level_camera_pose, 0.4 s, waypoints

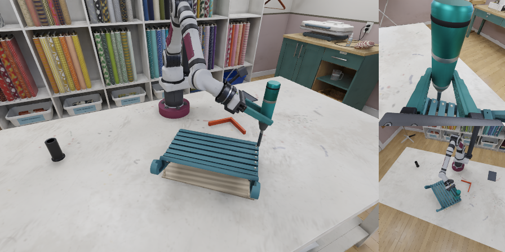R 246 336 544, 88 46 -13, -15 0 -99, 38. Camera 564, 0 56 83, 100 0 0
R562584386588546487485500401038

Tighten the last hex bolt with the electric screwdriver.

R561585389588546486484500401000
